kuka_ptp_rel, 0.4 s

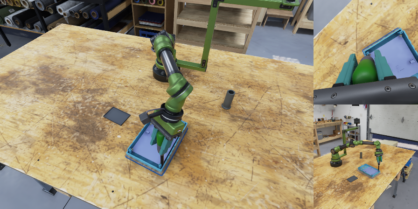R joints -11 59 36 37 -76 95 -146, 606 181 936, 30 -17 -94, -50 -86 -1, 37. Camera 924 304 1481, -65 -26 -72, -36 93 -2

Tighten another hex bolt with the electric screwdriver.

PTP_REL {A1 0.05, A2 0.03, A3 0.05, A4 0.46, A5 0.07, A6 -0.43, A7 0.51}
GRIP(27.5)
